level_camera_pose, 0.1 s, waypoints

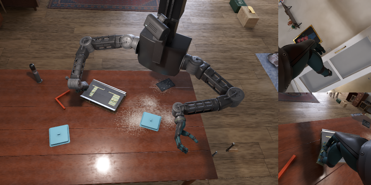R -353 1322 976, -32 95 5, 67 18 72, 0, tips 18 35 106, 19 54 108, 7 45 63, -10 43 55. L 364 1044 430, 65 0 -76, 76 0 65, 75, tips 15 -2 125, 21 -92 126, 4 -92 125, -12 -92 122. Base. Camera 1419, 6 80 59, 100 -8 0
R412830494468595505567518572000t500500500i500500500m500500500r500500500 L591761358565500424576500565075t500500500i500500500m500500500r500500500 B500500500

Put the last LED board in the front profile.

R421833500488599505556503583000t500503498i500496497 L591761358565501424576501565075
